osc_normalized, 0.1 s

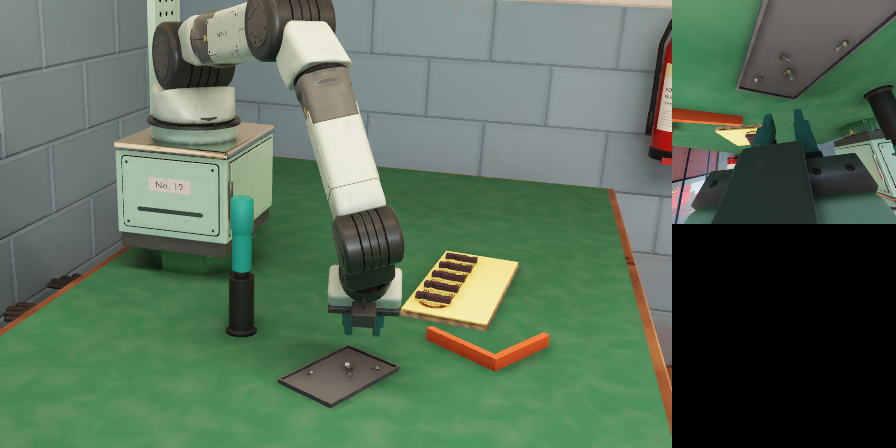R 376 -319 57, -12 62 -78, -98 -19 0, 28. Camera 577 -1386 552, -21 93 -31, 97 24 4

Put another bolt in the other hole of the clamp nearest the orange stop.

[-0.019, -0.069, -0.047, 0.052, 0.014, 0.014, 0.48]
